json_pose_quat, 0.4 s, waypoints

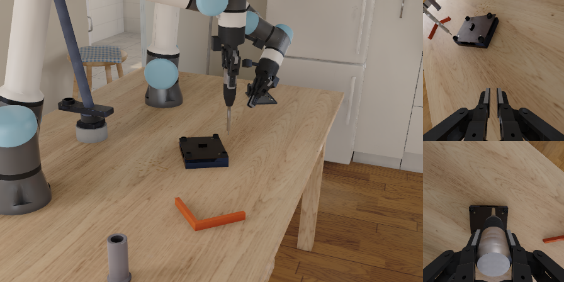R 457 25 251, 0 0 -100, 53 -85 0, 37. L 458 292 103, -16 -69 -70, -74 56 -38, 10. Camera 890 -1310 658, -31 86 -39, 94 35 2
{"right": {"position": [0.457, 0.025, 0.251], "rotation": [0.001, -0.961, -0.276, -0.001], "gripper": 0.037}, "left": {"position": [0.458, 0.292, 0.103], "rotation": [0.221, 0.351, -0.854, 0.315], "gripper": 0.010}}

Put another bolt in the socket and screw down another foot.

{"right": {"position": [0.466, -0.021, 0.235], "rotation": [-0.003, -0.927, -0.374, -0.001], "gripper": 0.028}, "left": {"position": [0.447, 0.383, 0.100], "rotation": [0.064, 0.284, -0.913, 0.285]}}
